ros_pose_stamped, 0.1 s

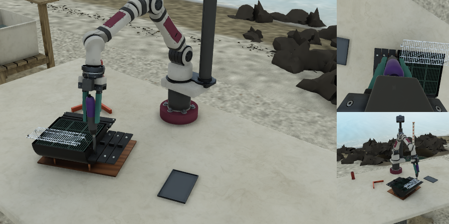R 514 38 221, 24 12 -96, 43 -90 -1, 29. Camera 1178 902 839, -68 -55 -49, -64 77 1
pose: {position: {x: 0.5135, y: 0.0380, z: 0.2207}, orientation: {x: -0.967, y: -0.216, z: -0.130, w: 0.032}}
gripper: {position: 0.0291}

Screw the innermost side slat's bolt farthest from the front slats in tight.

pose: {position: {x: 0.5135, y: 0.0380, z: 0.2157}, orientation: {x: -0.967, y: -0.216, z: -0.131, w: 0.032}}
gripper: {position: 0.0002}
